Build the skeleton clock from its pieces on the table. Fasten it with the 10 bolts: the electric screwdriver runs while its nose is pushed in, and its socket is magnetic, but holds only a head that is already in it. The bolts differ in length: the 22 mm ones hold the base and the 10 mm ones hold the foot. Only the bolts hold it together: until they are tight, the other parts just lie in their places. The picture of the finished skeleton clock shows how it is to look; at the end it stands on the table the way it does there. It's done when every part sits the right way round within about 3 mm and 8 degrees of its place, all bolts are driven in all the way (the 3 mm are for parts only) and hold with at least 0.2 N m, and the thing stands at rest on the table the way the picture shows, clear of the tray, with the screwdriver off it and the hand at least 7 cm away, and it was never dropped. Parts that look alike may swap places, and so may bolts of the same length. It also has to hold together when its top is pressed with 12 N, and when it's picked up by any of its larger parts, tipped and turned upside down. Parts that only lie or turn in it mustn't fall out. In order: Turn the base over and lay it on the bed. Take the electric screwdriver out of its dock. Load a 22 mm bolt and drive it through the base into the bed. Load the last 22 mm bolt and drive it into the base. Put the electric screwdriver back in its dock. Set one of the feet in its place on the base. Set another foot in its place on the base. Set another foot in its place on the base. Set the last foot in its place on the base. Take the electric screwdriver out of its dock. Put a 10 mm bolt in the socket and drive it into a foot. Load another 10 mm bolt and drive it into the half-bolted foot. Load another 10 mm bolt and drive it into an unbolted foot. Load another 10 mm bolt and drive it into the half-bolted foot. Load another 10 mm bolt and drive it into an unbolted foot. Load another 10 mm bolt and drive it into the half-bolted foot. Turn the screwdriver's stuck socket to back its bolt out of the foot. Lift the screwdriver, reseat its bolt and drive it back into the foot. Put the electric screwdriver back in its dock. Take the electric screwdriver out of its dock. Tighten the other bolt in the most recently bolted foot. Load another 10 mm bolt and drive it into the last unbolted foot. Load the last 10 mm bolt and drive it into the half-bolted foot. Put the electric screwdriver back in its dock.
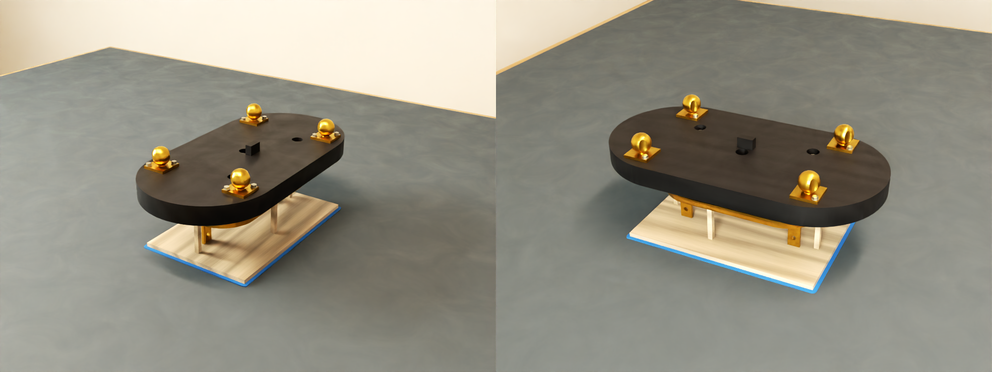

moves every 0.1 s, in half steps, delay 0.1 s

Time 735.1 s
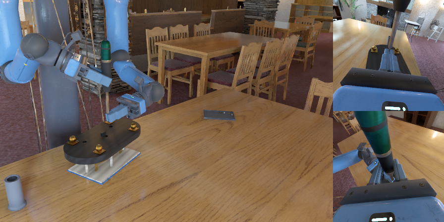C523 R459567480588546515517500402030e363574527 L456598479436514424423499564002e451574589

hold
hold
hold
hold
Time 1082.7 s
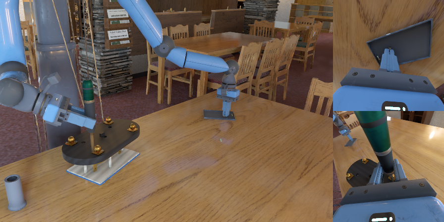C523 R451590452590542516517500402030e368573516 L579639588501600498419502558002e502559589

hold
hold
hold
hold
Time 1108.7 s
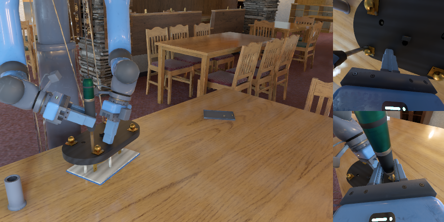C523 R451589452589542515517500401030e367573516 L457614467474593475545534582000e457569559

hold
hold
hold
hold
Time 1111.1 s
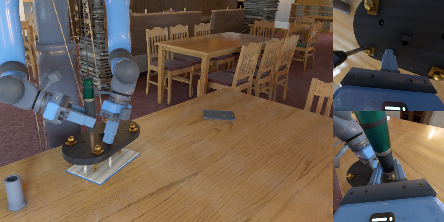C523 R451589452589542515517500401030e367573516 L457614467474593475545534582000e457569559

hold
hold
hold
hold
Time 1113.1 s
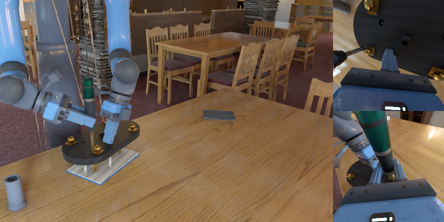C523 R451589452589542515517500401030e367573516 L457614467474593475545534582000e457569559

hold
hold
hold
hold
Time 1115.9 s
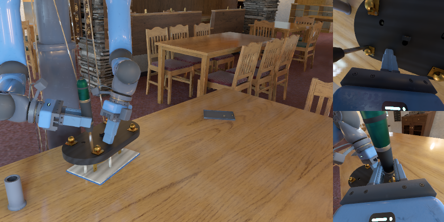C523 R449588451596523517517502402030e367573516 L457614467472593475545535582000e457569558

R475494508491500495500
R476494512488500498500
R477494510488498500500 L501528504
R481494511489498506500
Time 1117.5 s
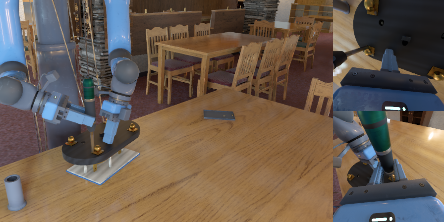C523 R451588452590540515516500401030e367573517 L457614467474594476546534582000e457569558

hold
hold
hold
hold
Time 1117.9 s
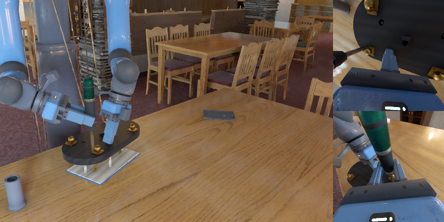C523 R451588452590540515516501401030e367573516 L457614467474593476546534582000e457569558

hold
R503496504499498504500
hold
hold
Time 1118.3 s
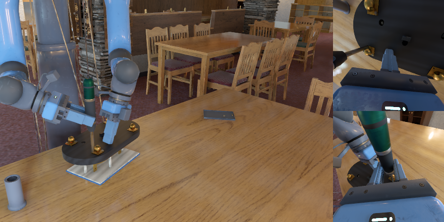C523 R451588452590541515516501401030e367573516 L457614467474593476545534582000e457569558

hold
hold
hold
hold
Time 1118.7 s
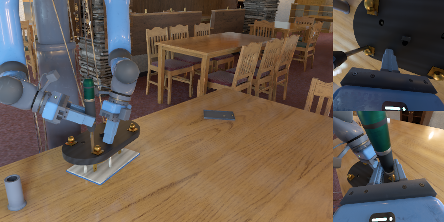C523 R451588452590541515516501401030e367573516 L457614467474593476545534582000e457569558

hold
hold
hold
hold
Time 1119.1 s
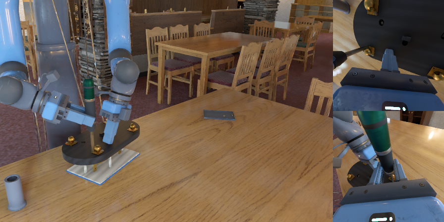C523 R451588452590541515516501401030e367573516 L457614467474593476545534582000e457569558

hold
hold
hold
hold
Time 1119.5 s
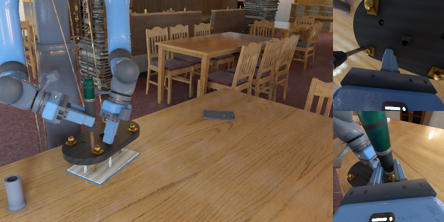C523 R451588452590541515516501401030e367573516 L457614467474593476545534582000e457569558

L499528504
hold
hold
hold
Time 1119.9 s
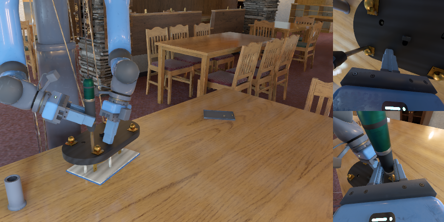C523 R451588452590541515516501401030e367573516 L457614467474593476545534582000e457569559

hold
hold
hold
hold
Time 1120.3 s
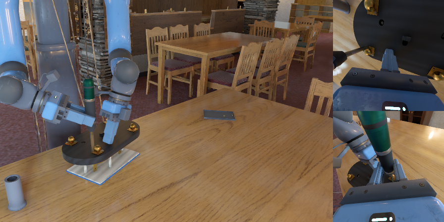C523 R451588452590541515516501401030e367573516 L457614467474593476545534582000e457569559

hold
hold
hold
hold
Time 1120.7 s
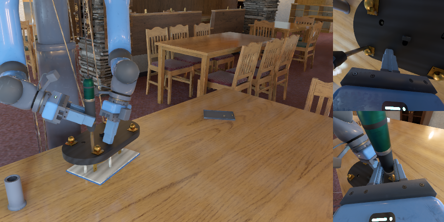C523 R451588452590541515516501401030e367573516 L457614467474593476545534582000e457569559

hold
hold
hold
hold
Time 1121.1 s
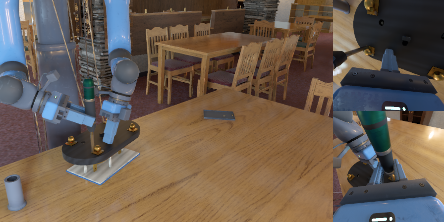C523 R451588452590541515516501401030e367573516 L457614467474593476545534582000e457569559

hold
hold
hold
hold
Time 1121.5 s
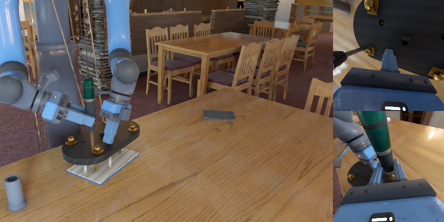C523 R451588452590541515516501401030e367573516 L457614467474593476545534582000e457569559

hold
hold
hold
hold
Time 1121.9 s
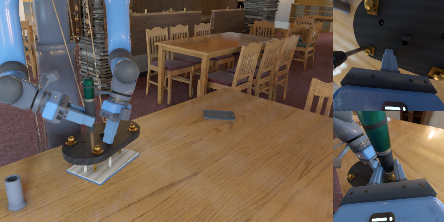C523 R451588452590541515516501401030e367573516 L457614467474593476545534582000e457569559

hold
hold
hold
hold
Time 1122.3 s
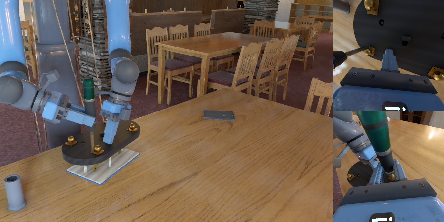C523 R451588452590541515516501401030e367573516 L457614467474593476545534582000e457569559

hold
hold
hold
hold
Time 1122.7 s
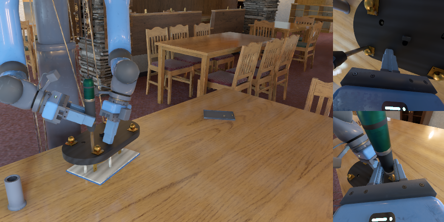C523 R451588452590541515516501401030e367573516 L457614467474593476545534582000e457569559

hold
hold
hold
hold
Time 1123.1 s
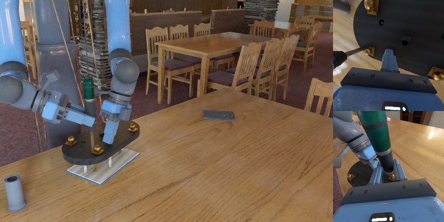C523 R451588452590541515516501401030e367573516 L457614467474593476545534582000e457569559

hold
hold
hold
hold
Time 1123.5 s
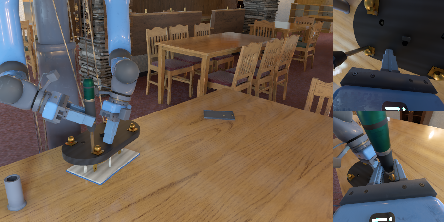C523 R451588452590541515516501401030e367573516 L457614467474593476545534582000e457569559

hold
hold
hold
hold
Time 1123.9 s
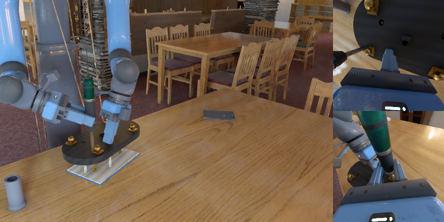C523 R451588452590541515516501401030e367573516 L457614467474593476545534582000e457569559

hold
hold
hold
hold
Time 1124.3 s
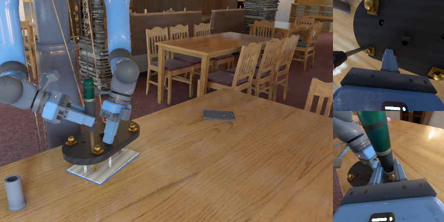C523 R451588452590541515516501401030e367573516 L457614467474593476545534582000e457569559

hold
hold
hold
hold
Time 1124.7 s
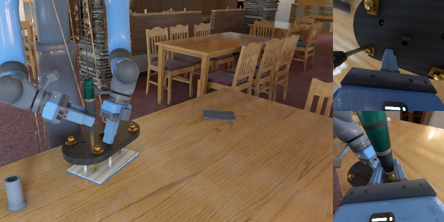C523 R451588452590541515516501401030e367573516 L457614467474593476545534582000e457569559

hold
hold
hold
hold
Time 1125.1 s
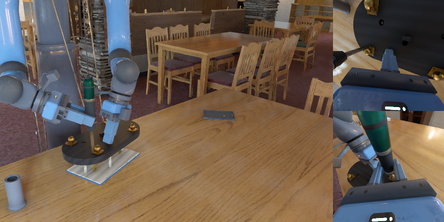C523 R451588452590541515516501401030e367573516 L457614467474593476545534582000e457569559

hold
hold
hold
hold
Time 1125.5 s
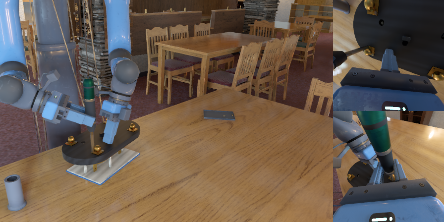C523 R451588452590541515516501401030e367573516 L457614467474593476545534582000e457569559

hold
hold
hold
hold
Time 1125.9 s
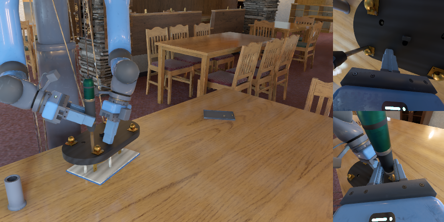C523 R451588452590541515516501401030e367573516 L457614467474593476545534582000e457569559

hold
hold
hold
hold
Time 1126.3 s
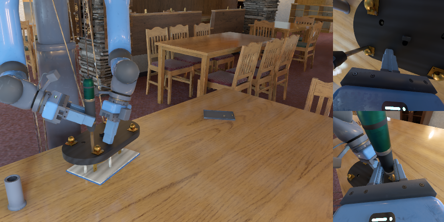C523 R451588452590541515516501401030e367573516 L457614467474593476545534582000e457569559

hold
hold
hold
hold
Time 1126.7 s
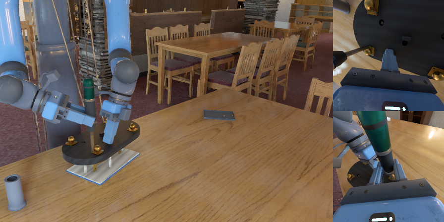C523 R451588452590542515516501401030e367573516 L457614467474593475545534582000e457569559

hold
hold
hold
hold
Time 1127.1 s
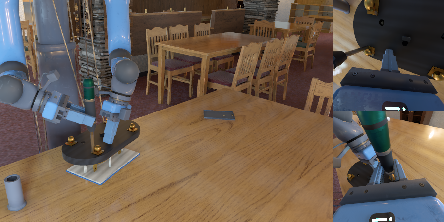C523 R451588452590542515516501401030e367573516 L457614467474593475545534582000e457569559

hold
hold
hold
hold
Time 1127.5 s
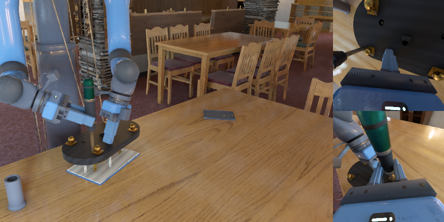C523 R451588452590542515516501401030e367573516 L457614467474593475545534582000e457569559

hold
hold
hold
R503494506498492502500
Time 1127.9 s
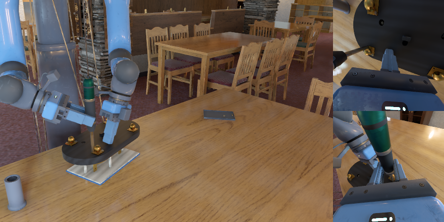C523 R451588452590542515516501401030e367573516 L457614467474593475545534582000e457569559

R503494508498484502500
R501494508498480500500
R501494508498480500500
R503494508498480502500
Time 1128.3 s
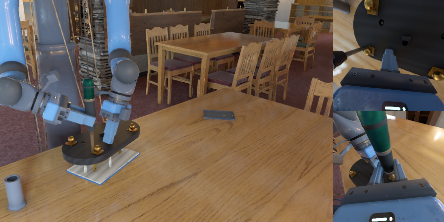C523 R451588452588541524526500403030e369573513 L457614467474593476545534582000e457569559

R503494508498480502500
R503494508498480502500
R501494508498478502500
R501494506500478502500
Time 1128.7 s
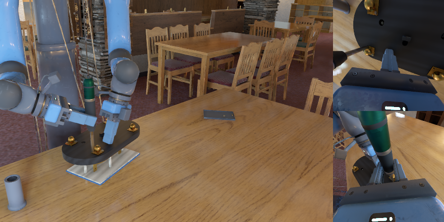C523 R451588453584542535538500408030e371571507 L457614467474593476545534582000e457569559

R501494506500480502500
R501494508498480502500
R501494508498480502500
R501494508498478502500
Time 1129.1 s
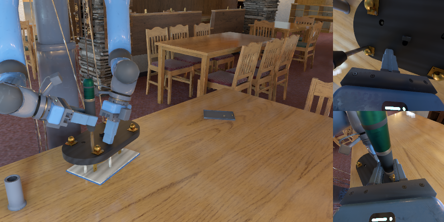C523 R451588453578542546551500414030e374569500 L457614467474593476545534582000e457569559

R499494508498478502500
R499494506500482502500
R499492506500484502500
hold
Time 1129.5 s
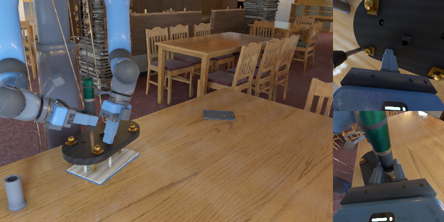C523 R450588453572541556561500421030e377567494 L457614467474593476545534582000e457569559

hold
hold
hold
R501492504500496502500
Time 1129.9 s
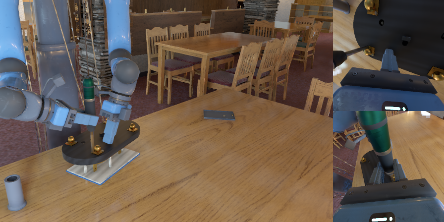C523 R450588453571542557563500422030e377566493 L457614467474593476545534582000e457569559

hold
hold
hold
hold
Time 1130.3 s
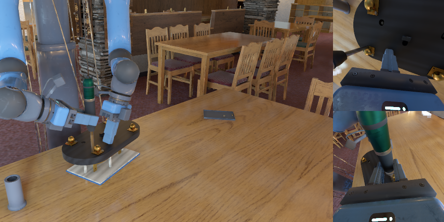C523 R450588453570541558564500423030e378566493 L457614467474593476545534582000e457569559

hold
hold
hold
hold
